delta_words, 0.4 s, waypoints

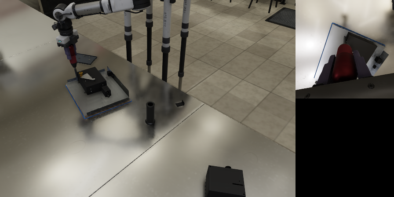R -392 662 1138, 1 100 2, 40 -2 92, 35. Base. Camera 856, 0 64 77, 100 0 0

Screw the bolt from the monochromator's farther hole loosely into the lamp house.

R left 1 up 1 near 2 tipaway 0 close 10 B500500500
